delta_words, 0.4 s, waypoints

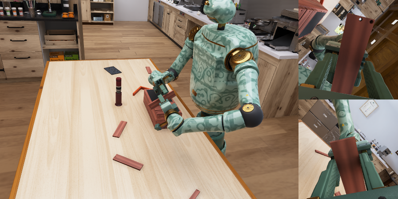R 134 571 1020, 26 0 -97, -48 -87 -13, 37. L 111 589 990, -27 0 96, -48 -86 -13, 52. Base. Camera 1575, 4 51 86, 100 -7 0

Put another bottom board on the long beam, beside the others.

R right 4 up 16 away 39 tipaway 14 ccw 1 tipleft 10 close 2 L right 12 down 9 near 50 tipnear 2 tipright 1 B500500500
